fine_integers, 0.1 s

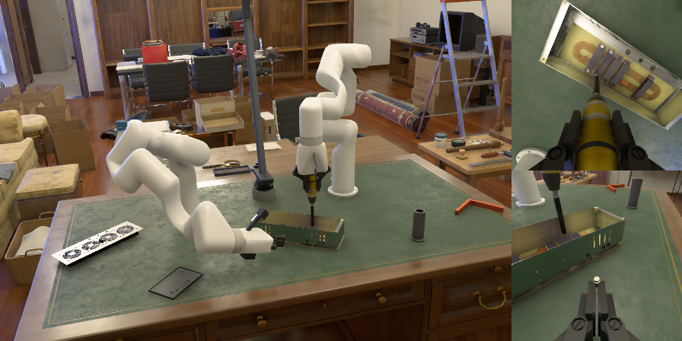R 507 -85 71, -27 91 -31, 96 28 0, 2. L 377 80 195, 0 1 -100, -7 -100 -1, 32. Camera 1867 -446 856, -91 20 -36, 23 97 -5
50681,-8476,7149,-11841,-15871,-8620,185,37704,8000,19467,-31322,1107,15,3222

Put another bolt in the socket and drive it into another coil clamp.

50680,-8472,7155,-11843,-15875,-8622,36,37715,7992,19548,-31315,1106,30,0
